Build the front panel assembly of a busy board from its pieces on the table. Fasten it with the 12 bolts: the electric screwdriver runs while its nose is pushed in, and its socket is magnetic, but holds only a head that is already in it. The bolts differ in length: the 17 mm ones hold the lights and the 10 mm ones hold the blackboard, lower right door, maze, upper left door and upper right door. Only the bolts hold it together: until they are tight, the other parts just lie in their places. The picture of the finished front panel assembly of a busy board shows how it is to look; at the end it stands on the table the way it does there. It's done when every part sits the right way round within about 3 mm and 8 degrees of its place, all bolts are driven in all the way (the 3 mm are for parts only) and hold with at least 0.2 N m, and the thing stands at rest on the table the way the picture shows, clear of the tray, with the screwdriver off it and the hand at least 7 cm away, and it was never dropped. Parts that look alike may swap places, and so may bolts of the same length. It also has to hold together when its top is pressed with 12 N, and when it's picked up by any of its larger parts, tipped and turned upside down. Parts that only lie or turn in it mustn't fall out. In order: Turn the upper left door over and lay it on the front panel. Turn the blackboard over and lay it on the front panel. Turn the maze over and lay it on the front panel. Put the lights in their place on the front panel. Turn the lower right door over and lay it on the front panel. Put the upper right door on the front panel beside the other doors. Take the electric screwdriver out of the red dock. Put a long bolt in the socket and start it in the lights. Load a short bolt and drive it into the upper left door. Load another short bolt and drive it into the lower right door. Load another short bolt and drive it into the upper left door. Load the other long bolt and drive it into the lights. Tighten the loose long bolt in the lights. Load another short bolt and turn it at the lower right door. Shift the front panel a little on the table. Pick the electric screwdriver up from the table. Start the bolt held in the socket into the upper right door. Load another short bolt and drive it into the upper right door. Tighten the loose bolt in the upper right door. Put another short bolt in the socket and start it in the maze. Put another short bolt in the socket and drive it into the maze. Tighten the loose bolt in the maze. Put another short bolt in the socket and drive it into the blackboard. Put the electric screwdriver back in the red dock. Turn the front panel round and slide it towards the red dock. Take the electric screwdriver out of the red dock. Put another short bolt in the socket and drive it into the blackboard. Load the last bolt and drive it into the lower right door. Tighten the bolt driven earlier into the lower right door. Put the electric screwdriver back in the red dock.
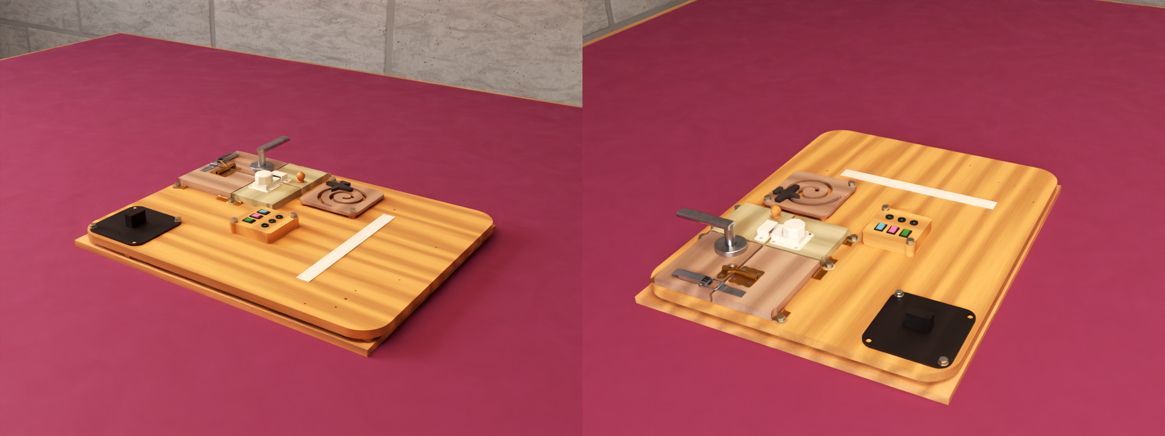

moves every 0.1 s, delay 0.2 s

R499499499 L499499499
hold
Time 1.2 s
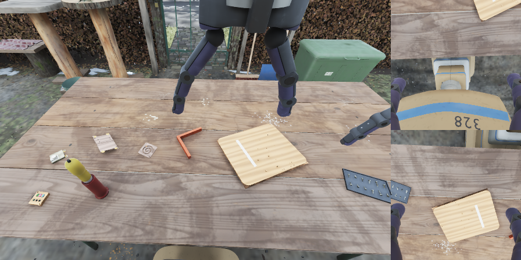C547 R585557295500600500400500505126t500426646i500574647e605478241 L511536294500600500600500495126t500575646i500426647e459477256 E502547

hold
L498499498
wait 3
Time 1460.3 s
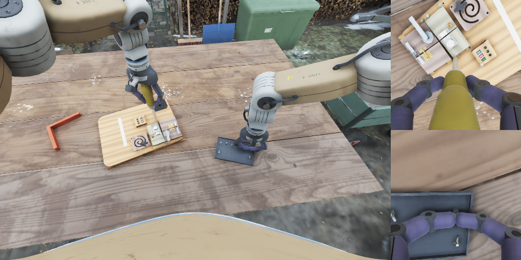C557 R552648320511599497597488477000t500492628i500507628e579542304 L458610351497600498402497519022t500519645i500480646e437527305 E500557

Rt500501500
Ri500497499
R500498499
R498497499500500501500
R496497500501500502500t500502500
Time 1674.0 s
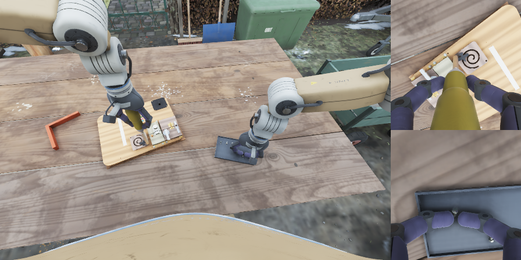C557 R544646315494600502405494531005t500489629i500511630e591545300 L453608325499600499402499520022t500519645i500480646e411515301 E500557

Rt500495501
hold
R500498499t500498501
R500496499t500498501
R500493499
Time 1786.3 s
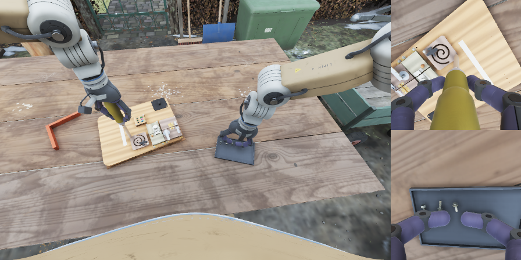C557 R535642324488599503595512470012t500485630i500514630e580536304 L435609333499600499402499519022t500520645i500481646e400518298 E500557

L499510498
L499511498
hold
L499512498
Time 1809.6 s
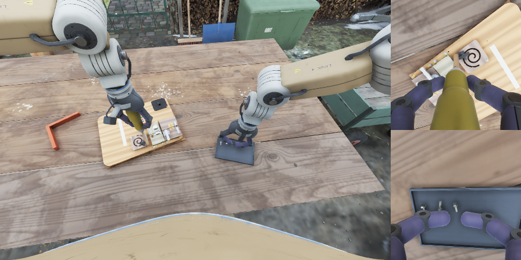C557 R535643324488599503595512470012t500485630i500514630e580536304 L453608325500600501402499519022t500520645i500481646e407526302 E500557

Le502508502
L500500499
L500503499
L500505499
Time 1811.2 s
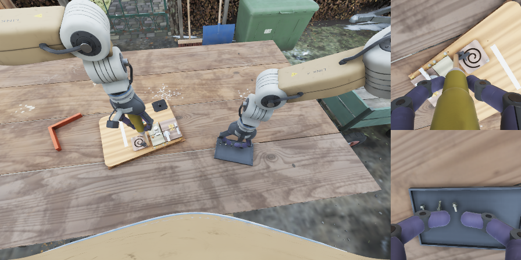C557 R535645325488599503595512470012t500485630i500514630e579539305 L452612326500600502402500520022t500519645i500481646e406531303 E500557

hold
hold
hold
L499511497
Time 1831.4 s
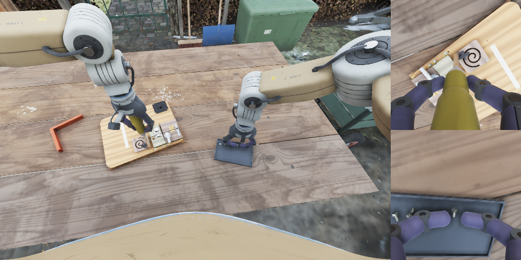C557 R542651325507600497598493484012t500485629i500514630e571544304 L453614325500600501402500520022t500520645i500481646e407532303 E500557

R501501499
R500501499
R500501499
R500498499t500500501
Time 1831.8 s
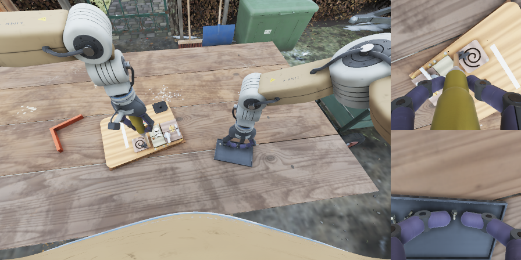C557 R542652325507600497598493484012t500486629i500514630e570545304 L453614325500600501402500520022t500520645i500481646e407532303 E500557

R501498499t500499502
hold
hold
hold
hold
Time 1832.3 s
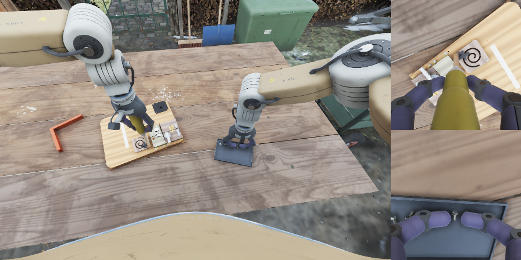C557 R542652325507600497598493484011t500486630i500514630e570545304 L453614325500600501402500520022t500520645i500481646e407532303 E500557

hold
Rt500501500i500498500
R501500498i500497499
R501501498t500503499i500496498
R500502498t500503499i500496498
hold
R501501499t500501500i500497499
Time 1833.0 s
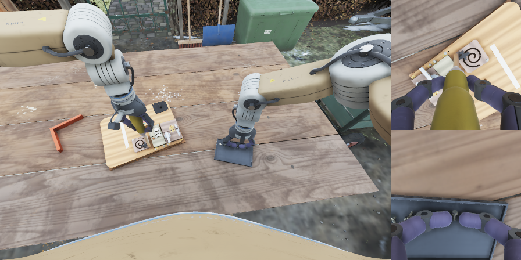C557 R542652325507600497598493484006t500488629i500511629e570545304 L453614325500600501402500520022t500520645i500481646e407532303 E500557

hold
Rt500501501
Ri500499500
Rt500501501i500499500
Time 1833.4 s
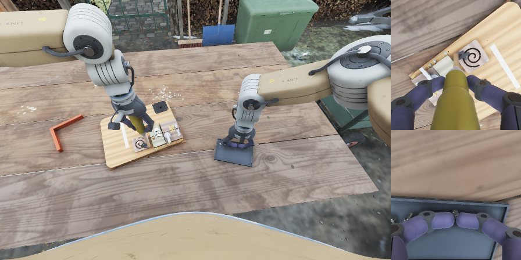C557 R542653325507600497598493484001t500490627i500508628e570545304 L453614325500600501402500520022t500520645i500481646e407532303 E500557

Rt500501501i500498500
R501499499
Rt500501501
Ri500498500
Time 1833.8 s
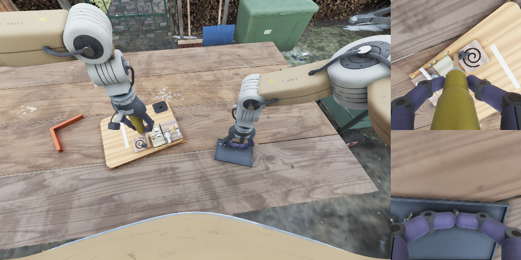C557 R542653325507600497598493484000t500492627i500507628e570545304 L453614325500600501402500520022t500520645i500481646e407532303 E500557

Ri500498499
Rt500501500
Rt500502500i500497499
Rt500501500i500498499
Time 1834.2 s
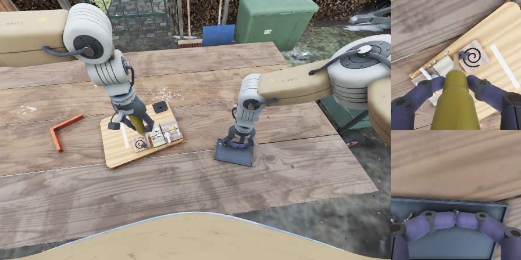C557 R542652325507600497598493484000t500492628i500507629e570545304 L453614325500600501402500520022t500520645i500481646e407532303 E500557

Rt500501500i500499500
Rt500499500i500501500
R500501499i500500499
Rt500499501i500499500
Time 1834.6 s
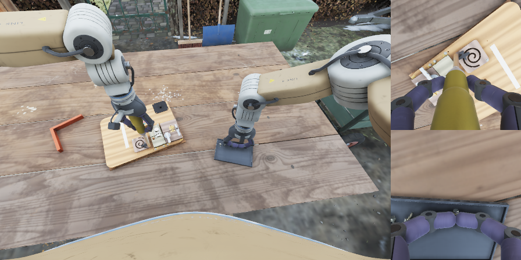C557 R542652325507600497598493484000t500492628i500507629e570545304 L453614325500600501402500520022t500520645i500481646e407532303 E500557

R500501498t500501501i500496499
hold
hold
hold
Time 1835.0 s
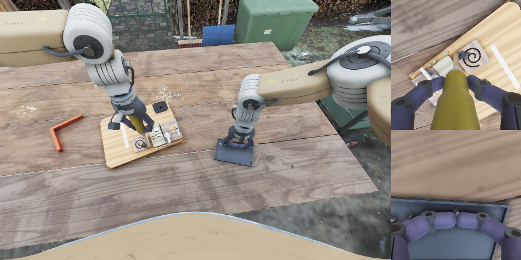C557 R542653326507600497598493484000t500492627i500507629e570545304 L453614325500600501402500520022t500520645i500481646e407532303 E500557

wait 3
Rt500502500i500495498
R501498498i500494497
R501495498
R500492499t500503499i500494497
R500489499t500504498
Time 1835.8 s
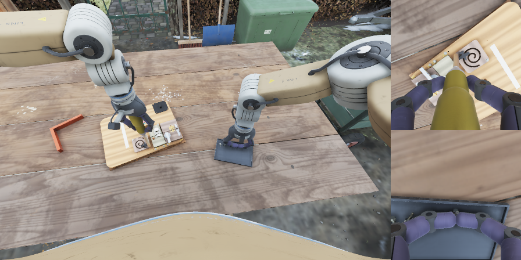C557 R542652325507600497598493484000t500492628i500507629e570545304 L453614325500600501402500520022t500520645i500481646e407532303 E500557

R501486499i500494497
R501486499
hold
R500497498
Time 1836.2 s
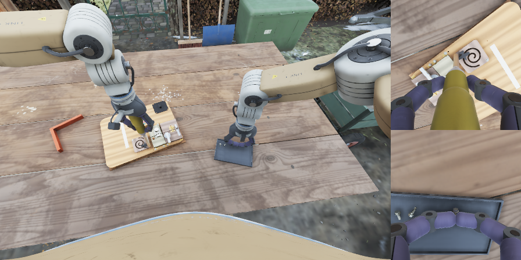C557 R542648325507600497598493484000t500493629i500506629e571542304 L453614325500600501402500520022t500520645i500481646e407532303 E500557

hold
hold
hold
hold
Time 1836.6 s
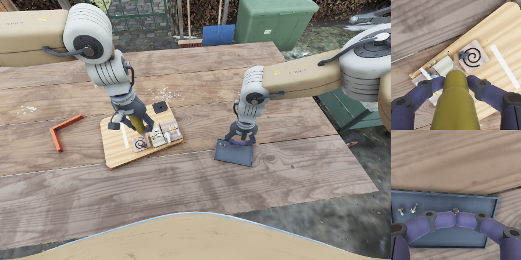C557 R542647325507600497598493484000t500492629i500506629e572541305 L453614325500600501402500520022t500520645i500481646e407532303 E500557

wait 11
Rt500504497
Ri500495497
hold
hold
hold
hold
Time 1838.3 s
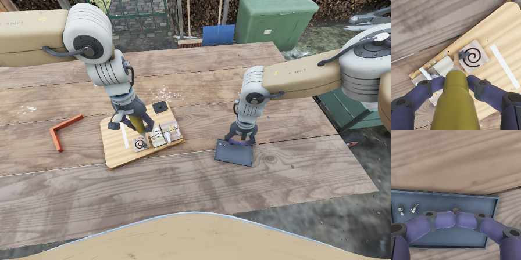C557 R542647325507600497598493484000t500492629i500506629e571541305 L453614325500600501402500520022t500520645i500481646e407532303 E500557

Ri500495498
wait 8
Rt500505497
hold
R500497499 L500497499
R501491499 L500495499
R501485499500503500500 L500492499e501491500
R500481499501510500500 L500484498e502482499
R500481498501519500500 L501479498e503478498
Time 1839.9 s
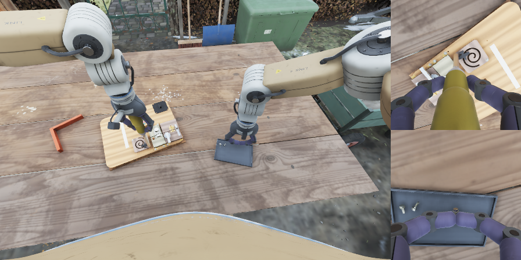C557 R542645325507600497598493484000t500493629i500506630e572540305 L453614325500600501402500520022t500520645i500481646e407531303 E500557

R499485498502529501500 L502478498e503477497
R499492497502537501500 L502481497e503480497
R499494498502542500500 L503485496e504483498
R498497498502543500500 L503492495
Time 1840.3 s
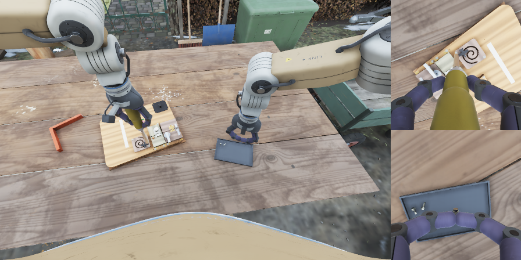C557 R541638325506600498591494458000t500493629i500506630e575536304 L453606325500600502402499520022t500520645i500481646e407522302 E500557

R498497497501544501500 L503494495e504492499
R499497497501544501500 L503495495
R499497497501544500500 L503494495e503492499
R498497498501544500500 L503495495
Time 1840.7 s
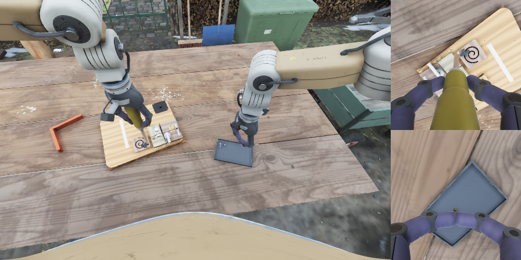C557 R540637325503600497540496409000t500493629i500506630e578539304 L454603323500600502402499520022t500520645i500481646e409517301 E500557

R498497498501543500500i500495498 L503495495e504492499
R498497497501544500500e502502500 L503495495
R498497497500543501500t500505496 L503494495e504492498
R499497497500545501500e502500499 L503494495
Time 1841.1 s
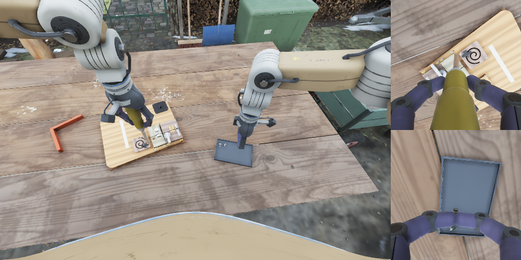C557 R539637325502600498484498401000t500493629i500506630e580543303 L455602322500600502402499520022t500520645i500481646e409514300 E500557

R499497498500544501500t500504497i500497499e501498500 L503494495
R498498497499544501500t500502498i500498500 L503496495
R498497498499544500500e501502500 L503495495e504495498
R498497498499543500500e500499500 L503494496
